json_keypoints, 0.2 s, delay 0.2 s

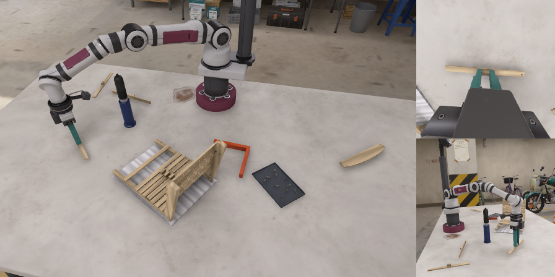R 370 -431 32, 0 0 -100, -70 -71 0, 17. Camera 993 191 765, -69 -16 -70, -22 98 -1
{"arm": {"points": [370.4, -430.9, 152.1, 383.1, -417.3, 32.1, 357.0, -443.8, 32.1]}}

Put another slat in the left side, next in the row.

{"arm": {"points": [371.7, -430.7, 162.2, 382.3, -418.1, 42.1, 358.4, -442.4, 42.3]}}
